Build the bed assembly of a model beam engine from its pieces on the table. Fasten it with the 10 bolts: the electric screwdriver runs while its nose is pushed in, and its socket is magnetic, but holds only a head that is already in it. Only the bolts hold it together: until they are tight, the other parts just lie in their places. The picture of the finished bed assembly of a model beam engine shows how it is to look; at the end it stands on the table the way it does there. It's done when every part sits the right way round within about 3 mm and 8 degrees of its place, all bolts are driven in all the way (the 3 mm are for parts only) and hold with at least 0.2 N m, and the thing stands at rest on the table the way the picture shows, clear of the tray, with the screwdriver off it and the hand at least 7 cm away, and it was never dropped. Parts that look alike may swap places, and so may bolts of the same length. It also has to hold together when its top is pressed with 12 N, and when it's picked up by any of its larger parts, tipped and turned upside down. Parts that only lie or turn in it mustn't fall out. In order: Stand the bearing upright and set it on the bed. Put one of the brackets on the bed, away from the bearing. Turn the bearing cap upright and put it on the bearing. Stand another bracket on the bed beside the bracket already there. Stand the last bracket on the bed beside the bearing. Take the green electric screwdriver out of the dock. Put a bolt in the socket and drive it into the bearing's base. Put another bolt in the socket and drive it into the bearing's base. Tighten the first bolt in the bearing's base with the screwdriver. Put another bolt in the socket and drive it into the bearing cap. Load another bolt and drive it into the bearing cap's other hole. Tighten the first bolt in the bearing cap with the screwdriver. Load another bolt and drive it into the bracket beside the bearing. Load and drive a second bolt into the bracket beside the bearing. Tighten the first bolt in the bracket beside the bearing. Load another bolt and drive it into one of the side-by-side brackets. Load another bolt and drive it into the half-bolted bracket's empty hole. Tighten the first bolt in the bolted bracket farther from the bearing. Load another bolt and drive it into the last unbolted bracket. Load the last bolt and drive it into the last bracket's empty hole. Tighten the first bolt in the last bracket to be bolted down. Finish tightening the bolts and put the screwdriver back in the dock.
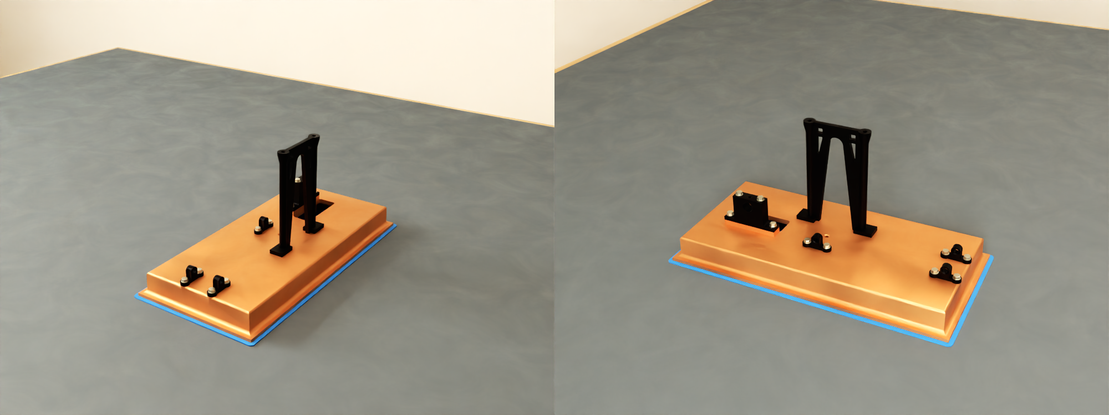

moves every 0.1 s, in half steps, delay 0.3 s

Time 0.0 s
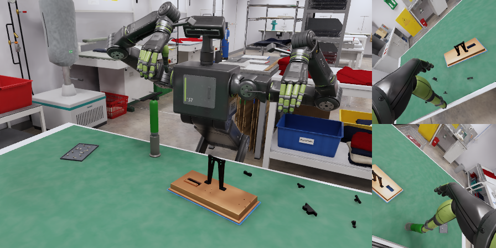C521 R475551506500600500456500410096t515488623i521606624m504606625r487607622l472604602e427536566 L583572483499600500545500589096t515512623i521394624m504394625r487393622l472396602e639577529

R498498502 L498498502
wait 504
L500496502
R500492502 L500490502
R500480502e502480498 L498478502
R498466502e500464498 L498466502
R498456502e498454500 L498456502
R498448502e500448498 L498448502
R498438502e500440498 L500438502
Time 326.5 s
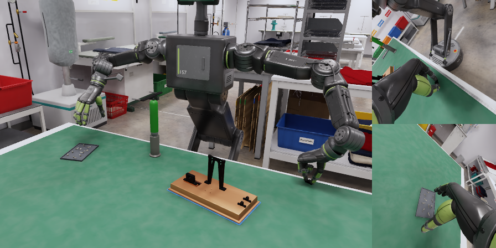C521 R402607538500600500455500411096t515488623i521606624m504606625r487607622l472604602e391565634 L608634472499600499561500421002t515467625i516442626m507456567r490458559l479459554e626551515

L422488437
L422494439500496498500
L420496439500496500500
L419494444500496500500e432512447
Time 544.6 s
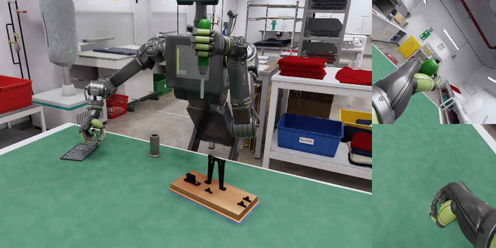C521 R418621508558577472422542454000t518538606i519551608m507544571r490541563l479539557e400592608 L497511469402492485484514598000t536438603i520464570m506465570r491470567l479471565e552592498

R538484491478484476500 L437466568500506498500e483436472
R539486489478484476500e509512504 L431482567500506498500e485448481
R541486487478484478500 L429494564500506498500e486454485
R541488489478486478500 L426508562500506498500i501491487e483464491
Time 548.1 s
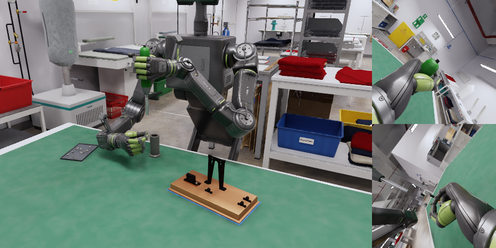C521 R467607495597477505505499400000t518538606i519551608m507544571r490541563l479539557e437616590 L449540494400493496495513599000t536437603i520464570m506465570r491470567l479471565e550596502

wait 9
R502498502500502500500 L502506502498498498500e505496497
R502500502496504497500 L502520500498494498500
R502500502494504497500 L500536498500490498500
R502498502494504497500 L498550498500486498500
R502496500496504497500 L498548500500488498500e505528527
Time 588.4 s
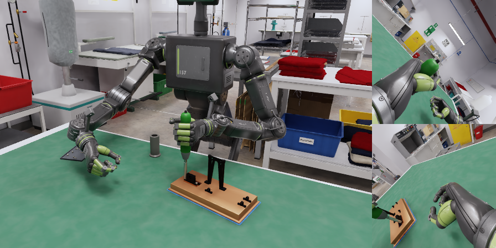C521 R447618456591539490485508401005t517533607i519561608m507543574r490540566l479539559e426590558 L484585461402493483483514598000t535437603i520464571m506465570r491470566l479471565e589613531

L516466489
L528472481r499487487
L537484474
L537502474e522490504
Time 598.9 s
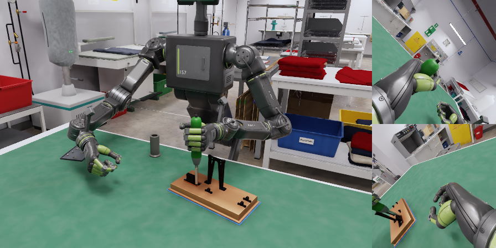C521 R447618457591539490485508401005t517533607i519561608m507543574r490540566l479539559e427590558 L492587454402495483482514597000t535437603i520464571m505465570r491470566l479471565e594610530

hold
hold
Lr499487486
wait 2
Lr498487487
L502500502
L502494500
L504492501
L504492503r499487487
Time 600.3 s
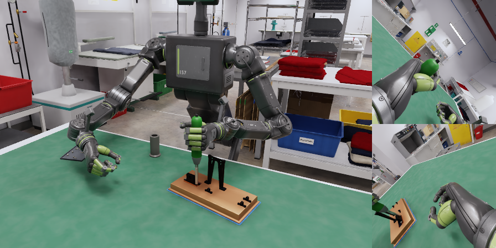C521 R447618456591539490485508401005t517533607i519561608m507543574r490540566l479539559e427590558 L493586454402494483483513598000t535437603i520464571m505465570r491470566l479471565e594610530

L497478504
L497472504
L490466510e509478471
L479468516
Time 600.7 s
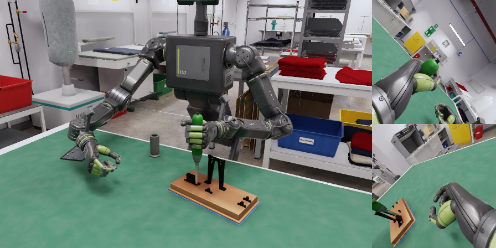C521 R447618456591539490485508401005t517533607i519561608m507543574r490540566l479539559e426590558 L493583454402493483483514598000t535437603i520464571m505465570r491470566l479471565e595609528

R500496502 L467478526
L459492535
L466508532i502492485l499490484
L478524520m501490485
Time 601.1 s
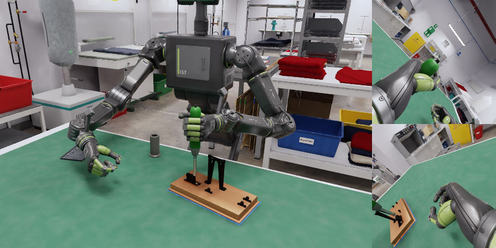C521 R447618456591539490485508401005t517533607i519561608m507543574r490540566l479539559e427590558 L490577456402494483483514597000t535437603i520464571m505465570r491470566l479471565e594607524

L490528510
L497524506
L500514502
L500504502l500490483
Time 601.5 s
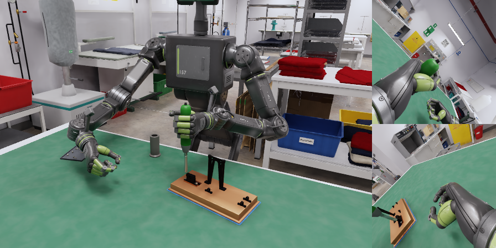C521 R447618456591539490485508401005t517533607i519561608m507543574r490540566l479539559e427590557 L483581461402494483483514598000t535437603i520464571m506465570r491470566l478471565e588612529

Lm500490485
Lr498487488
hold
hold
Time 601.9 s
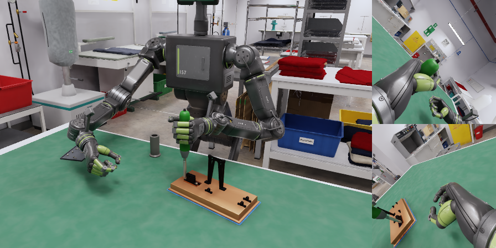C521 R447618456591539490485508401005t517533607i519561608m507543574r490540566l479539559e427590557 L483584462402494484483514598000t536437603i520464571m506465570r491470566l479471565e588613531

hold
Lm500490485
hold
Li501492485
hold
Lm499490485r499487487
hold
hold
hold
hold
hold
Lm500490485
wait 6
L502498502m500490485
L504500501e508494491
L504502501
hold
L500500502
L500502502m501490485
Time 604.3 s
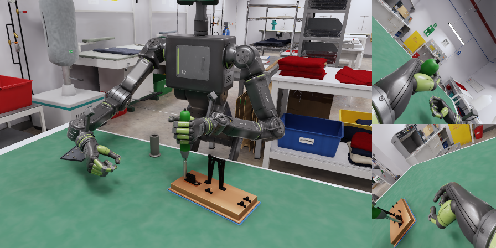C521 R447618456591539490485508401005t517533607i519561608m507543574r490540566l479539559e427590558 L484584461402494484483514598000t535437603i520464571m505465570r491470566l479471565e588613531

hold
L499500504
L499502504
L497504504m500490485r498487487
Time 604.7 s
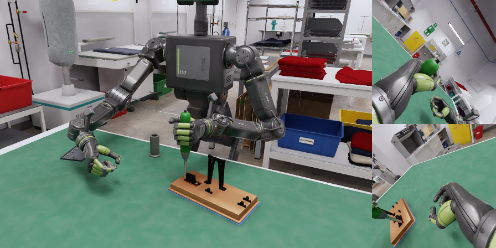C521 R447618456591539490485508401005t517533607i519561608m507543574r490540566l479539559e427590558 L484585461402494484483514598000t535437603i520464571m506465570r491470566l479471565e588613531

L496504501
L496506501
hold
L498504502l500490482
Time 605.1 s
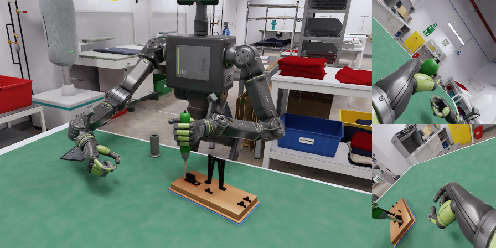C521 R447618456591539490485508401005t517533607i519561608m507543574r490540566l479539559e427590557 L483586461402494484483514597000t535437603i520464571m506465570r491470566l479471565e588614532

hold
Lm500490485
hold
L500504502
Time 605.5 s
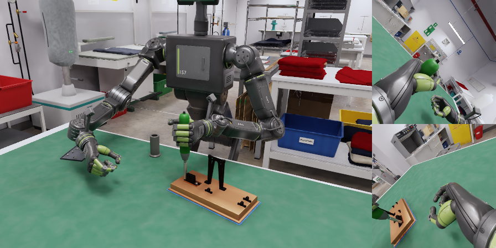C521 R447618456591539490485508401005t517533607i519561608m507543574r490540566l479539559e427590557 L483586461401495484483514598000t535437603i520464571m506465570r491470566l479471564e588613531

hold
Lm499490485r499487487
hold
hold
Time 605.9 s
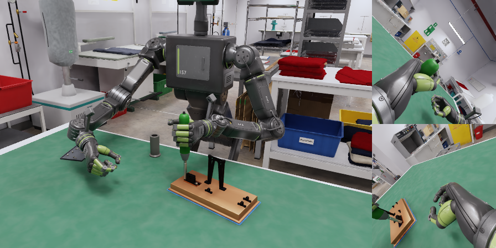C521 R447618456591539490485508401005t517533607i519561608m507543574r490540566l479539559e427590557 L483587461401495484483514597000t535437603i520464571m506465570r491470566l479471564e588613531

hold
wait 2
Ll500490483
Lm500491484
hold
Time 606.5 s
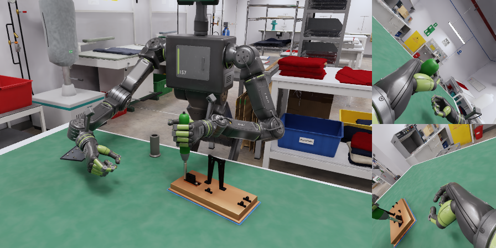C521 R447618456591539490485508401005t517533607i519561608m507543574r490540566l479539559e427590557 L483587462401495484483514597000t535437603i520464571m505465570r491470566l479471564e588614531

L500504502
hold
hold
L500504502
Lr498487487
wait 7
Lm500490485
L502498502
L504494501
L506494501
L506494501
L504490503
L502486502i502492485
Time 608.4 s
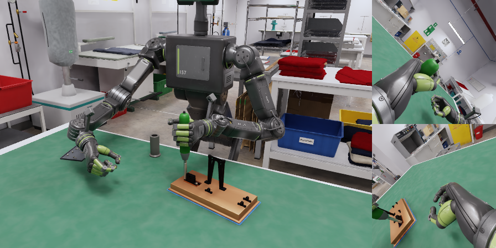C521 R447618456591539490485508401005t517533607i519561608m507543574r490540566l479539559e427590557 L483586462401495484483514598000t535437603i520464571m505465570r491470566l479471564e588613531

L501482504
L501482504
L499482504
L498482502r499487487
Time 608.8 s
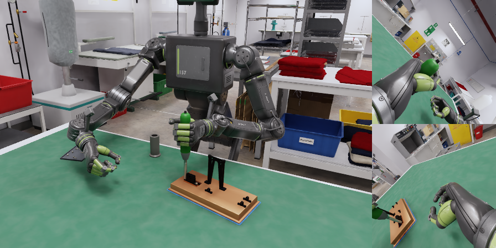C521 R447618456591539490485508401005t517533607i519561608m507543574r490540566l479539559e427590558 L484585461402493483483514598000t535437603i520464571m505465570r491470566l479471564e588613531

L498480502
L499482504
hold
hold
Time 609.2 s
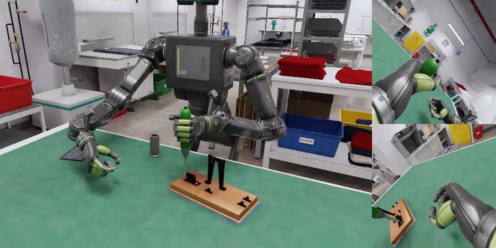C521 R447618456591539490485508401005t517533607i519561608m507543574r490540566l479539559e427590558 L484582461402493483483514598000t536437603i520464571m505465570r491470566l479471564e589612529

hold
Lm501490484
hold
Li501492485
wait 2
L500496502m500490485
hold
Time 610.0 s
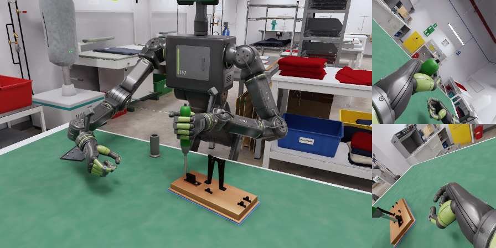C521 R447618456591539490485508401005t517533607i519561608m507543574r490540566l479539559e427590558 L484580461402494484483514598000t535437603i520464571m506465570r491470566l479471564e589611528

hold
hold
Lr498487488
Lm500490484
hold
hold
hold
Lm499490485
hold
hold
Lr499487487
hold
hold
Lm500490484
hold
hold
hold
hold
hold
Lm500490485
hold
hold
hold
hold
hold
hold
Lm501490484
hold
hold
hold
hold
Lm500490485
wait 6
Lm500490485
hold
hold
hold
Lm499490484
hold
R496498511502502502500t501502499i500498499
R487500524505508507500t500504498i500496498m500500498r500500498l500500498
R476504540510514512500t500505498i500495498m500500497r500500497e459526560
R470504555516518515500t500503499m500500497l501500497 Lr498487488
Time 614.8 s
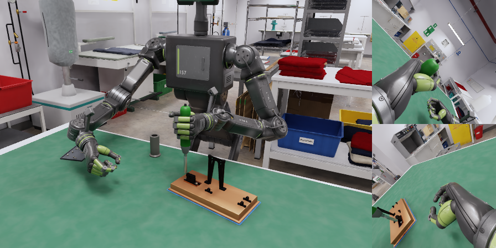C521 R447618456591540490485508401005t517533607i519561608m507543574r490540566l479539559e427590558 L484580461402494484483514598000t535437603i520464571m505465570r491470566l479471564e589611528

R466504563517522517500t500498501i500502501m500500502r500500502l500500502 Lm500490485
R466506565517524517500m500500502r500500502l500500502
R468504563515522517500r500500502 Li502492485
R468504561517522519500m499500501r500500501
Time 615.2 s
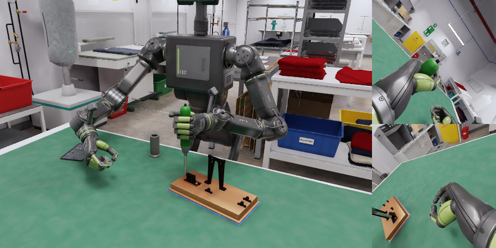C521 R440620467584552482470516406000t518537605i519557606m507543571r490540564l479539557e415596575 L484580462402494484483514598000t535437603i520464571m505465570r491470566l479471564e589611528

R468504561517524519500
R468504563517524517500
R466504563519522518500
R468504561519522518500 Lr499487487
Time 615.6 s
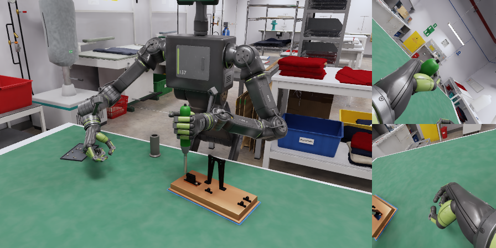C521 R433622479573564476453521414002t517534606i519560608m506543573r490540566l479539559e408596587 L484580462402494484483514598000t536437603i520464571m505465570r491470566l479471564e589611528

R468504561517522519500
R466504563517522519500 Lm500490484
R464504565519524518500
R466506565519524518500
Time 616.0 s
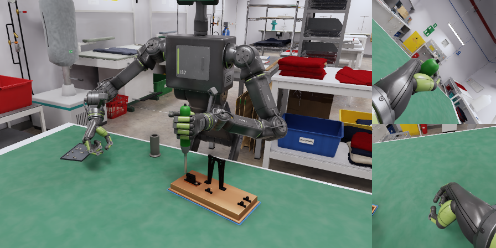C521 R425624493559577474435525428002t517534606i519560608m506543574r490540566l479539559e403593598 L484580462402494484483514598000t536437603i520464571m505465570r491470566l479471564e589611528

R466506563519522520500
R466506561519522520500e486482522 Li501492485
R468506561519522520500
R468506561519524518500 Lm501490485
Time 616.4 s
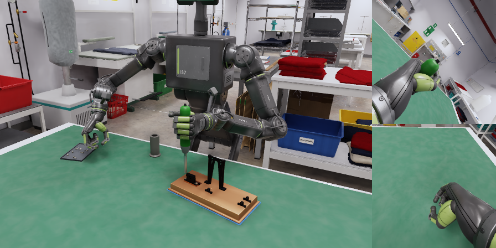C521 R416626509540589476419522446002t517534606i519560608m506543574r490540566l479539559e399590608 L484580462402494484483514598000t536437603i520464571m505465570r491470566l479471564e589611528

R468506561519524518500
R466508561519522520500
R466508561519522520500
R466508561519524520500
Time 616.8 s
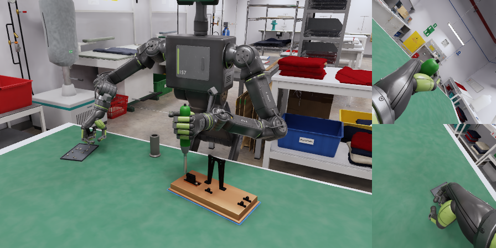C521 R409627521525595482409517463002t517534606i519560608m506543574r490540566l479539559e397587611 L484580462402494484483514598000t535437603i520464571m506465570r491470566l479471564e589611528

R469510557517522517500 Lm500490485
R472514552515520517500
R481520539512516512500
R490526521507508507500
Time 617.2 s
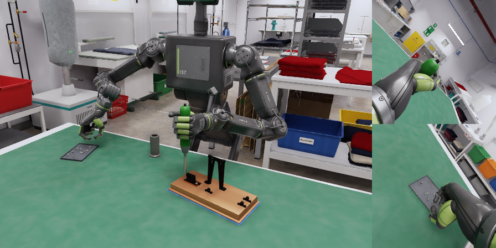C521 R400630535508599493402507481002t517534606i519560608m506543574r490540566l479539559e396586615 L484580462402494484483514598000t535437603i520464571m506465570r491470566l479471564e589611528

R499522508504502503500
R502510502
Lm500490484
hold
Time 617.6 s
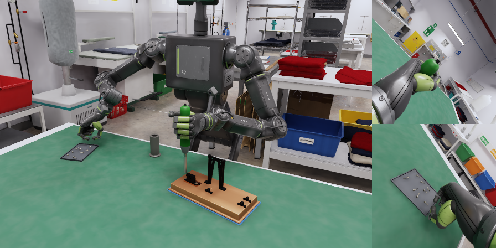C521 R396635542500600500400500491002t517534606i519560608m506543574r490540566l479539559e397586617 L484580462402494484483514598000t535437603i520464571m506465570r491470566l479471564e589611528

hold
Lm499490485
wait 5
Lm500490484
Ll500490484
hold
hold
hold
hold
Ll500490483
Lm500490485
hold
hold
R500500500500502500500
R499504496500510500500
R499508492500518500500
R498514487500522502500e512518470 Lr498487488
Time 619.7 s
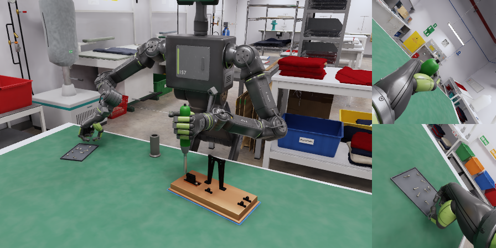C521 R396636542500600500400500491002t517534606i519560608m506543574r490540566l479539559e397587617 L484580462402494484483514598000t535437603i520464571m505465570r491470566l479471565e589611528

R498516487500520502500 Lm501490484
R499516494500512500500
R500512500
R502506502
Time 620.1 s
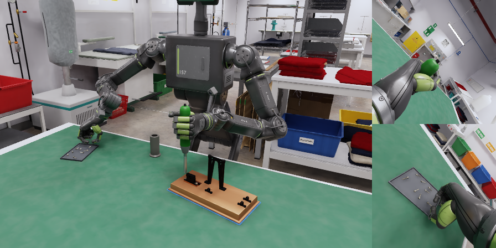C521 R396639539500600500400500504002t517534606i519560608m506543574r490540566l479539559e400591611 L484580462402494484483514598000t535437603i520464571m505465570r491470566l479471565e589611528

R502500502
hold
Lm500490485
Li502492485
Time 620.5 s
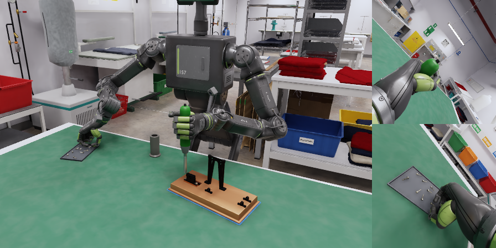C521 R396641539500600500400500508002t517534606i519560608m506543574r490540566l479539559e400592611 L484580462402494484483514598000t535437603i520464571m506465570r491470566l479471565e589611528

R502500502 Lr499487487
R502502502
R502504502
R502502500t500505500i500495500
R502502500
hold
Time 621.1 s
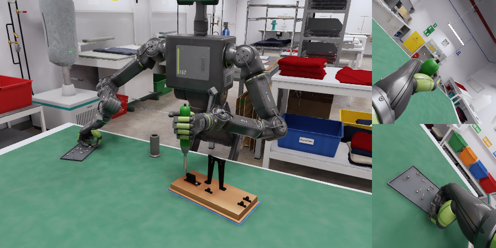C521 R396642539500600500400500508002t517534606i519560608m506543574r490540566l479539559e400592611 L484580462402494484483514598000t536437603i520464571m506465570r491470566l479471565e589611528

R502502502i500496500 Lm499490484
R502502502500500500500i500496500 Li501492485
R504498503t500501500
R504504503t500503500i500497500
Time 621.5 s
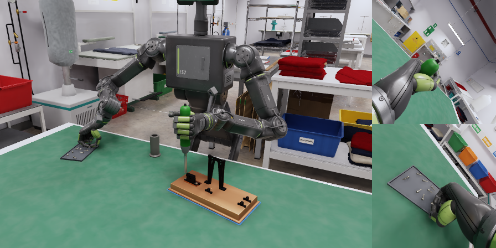C521 R395642539500600500400500508000t517538606i519556607m506543574r490540566l479539559e400592611 L484580462402494484483514598000t536437603i520464571m506465570r491470566l479471565e589611528

Rt500504500i500498500
Rt500501499i500499500
Rt500502498i500498499m500500498r500500497l500500498
Rm501500497 Lm500490485
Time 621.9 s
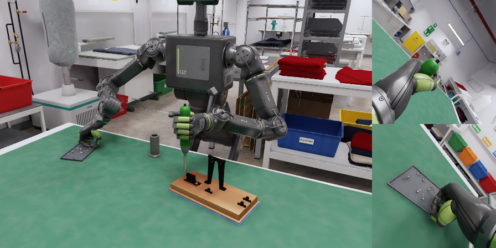C521 R395642539500600499400500508000t517539606i519553607m506543574r490540566l479539559e400592611 L484580462402494484483514598000t535437603i520464571m505465570r491470566l479471565e589611528

Ri501497499r500500497l501500497
Rt501503499m500500497r500500497
Rm500500497r500500497l501501498
Ri500498500m500500497l500500498
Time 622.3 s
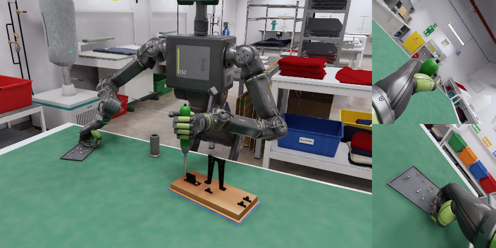C521 R395642539500600499400500508000t517539606i519553607m507543571r490540563l479539557e400592611 L484580462402494484483514598000t535437603i520464571m505465570r491470566l479471565e589611528

Rr500501498l500501498
Rm500501498
Rl500501499
Rr500501499 Lm500490484
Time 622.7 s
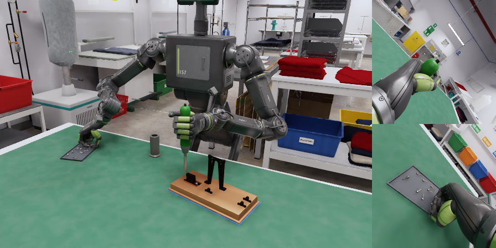C521 R395642539500600499400500508000t518539606i519553607m507543568r490540560l479540555e401592611 L484580462402494484483514598000t535437603i520464571m505465570r491470566l479471565e589611528

hold
Rt500502499
Rt500501500i500499500
Rt500499500i500501500r500499501 Lm501490485
Rt500496500i500504500
Rt500495500i499505500 Lr498487487
hold
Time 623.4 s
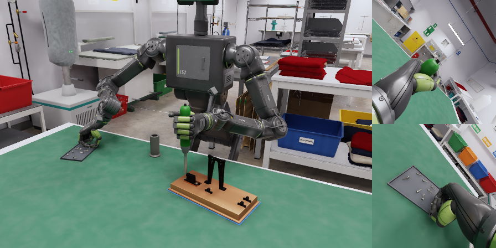C521 R395642539500600499400500508000t518539606i519553607m507544566r490542559l479541554e400592611 L484580462402494484483514598000t535437603i520464571m505465570r491470566l479471565e589611528

Rt500496501i499504501
Rt500496501 Lm500490485
R502500502t500496502i500503502
R502492502t500496502
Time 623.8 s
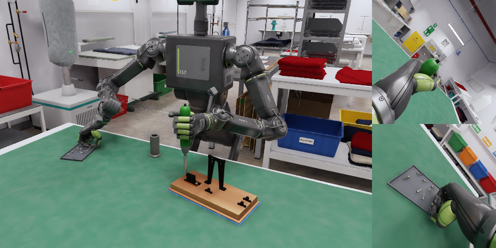C521 R395642539500600499400500508000t517537605i519556606m507544566r490541560l479541554e401592611 L484580462402494484483514598000t535437603i520464571m506465570r491470566l479471565e589611528

R501482504t500496502
R501474508t500499501i500501500m500500501l500500501
R502472513t500501500m500499504r500500502l500499502
R503478515m500500506l500499504
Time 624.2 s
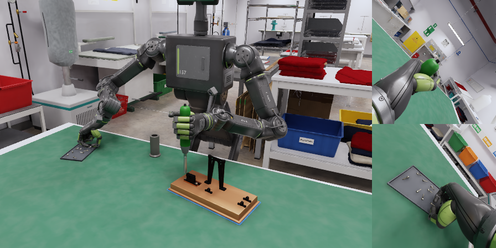C521 R396641539500600500400500508004t517533606i519559608m507544566r490541560l479541554e400592611 L484580462402494484483514598000t535437603i520464571m506465570r491470566l479471565e589611528

R504486513i499500500m500500506r500500502l500499504 Lm500490484
R501492506t500501500r500500502l501499503
Rr500500502l500500502
Rr500500502l500500501
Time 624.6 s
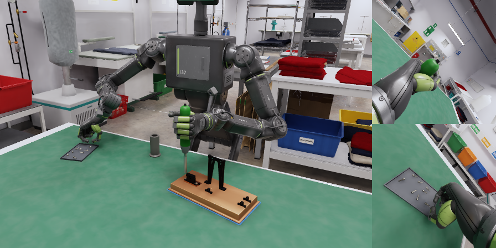C521 R396636541500600500400500508003t517533607i519560608m507544572r490541562l478540557e399590613 L484580462402494484483514598000t535437603i520464571m506465570r491470566l479471565e589611528

R502498502r500500502l500500501
Rm500500501r500500502 Lm499490485
hold
Lr499487488l499490482
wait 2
